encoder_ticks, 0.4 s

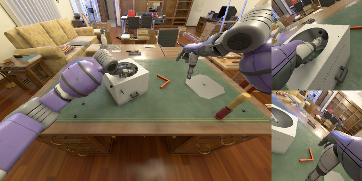R joints 88 56 -38 120 54 -85 37, 548 -218 313, 20 0 -98, 96 18 20, 72, tips 15 -12 123, 15 105 124, 6 44 74, -10 40 66. L joints 85 28 -52 95 38 -81 54, 612 68 171, 0 -17 -99, -100 -1 0, 0, tips 65 -96 79, 23 -80 105, 5 -84 111, -13 -78 106. Torso joints 409. Base. Head 0 45. Camera 176 0 531, 71 0 -71, 0 -100 0
3050,2681,1615,3412,2660,1086,2469,72,15,-12,123,15,105,124,6,44,74,-10,40,66,3017,2363,1454,3133,2478,1128,2658,0,65,-96,79,23,-80,105,5,-84,111,-13,-78,106,409,0,0,2048,2049,2560

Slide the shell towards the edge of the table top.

3050,2681,1615,3412,2660,1086,2470,72,15,-12,123,15,106,124,7,44,74,-10,40,66,2972,2396,1454,3229,2456,1104,2703,0,64,-95,80,23,-80,105,5,-84,111,-13,-78,106,409,0,0,2048,2048,2559
